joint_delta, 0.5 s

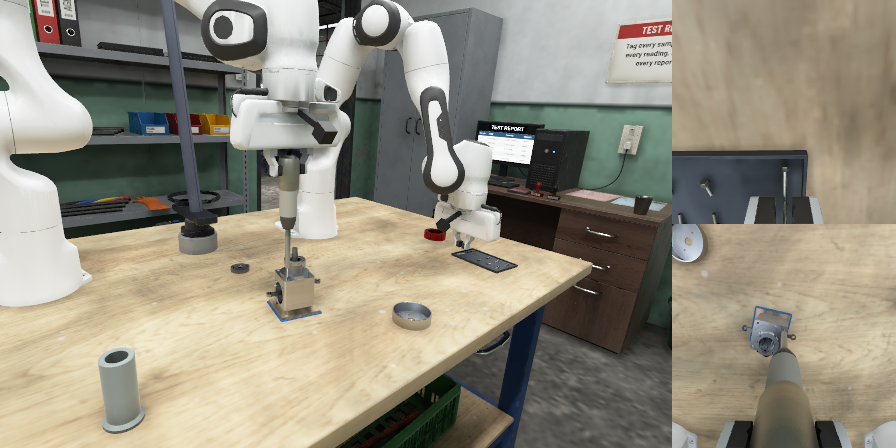R joints -1 -3 42 128 2 54 40, 446 -14 287, 0 0 -100, 0 -100 0, 37. L joints -16 22 -10 144 15 15 43, 455 578 37, 0 0 -100, -99 13 0, 10. Camera 1004 -402 389, -71 64 -28, 66 75 5

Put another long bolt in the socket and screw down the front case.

R501518501512485474511463 L488529520495520472494500
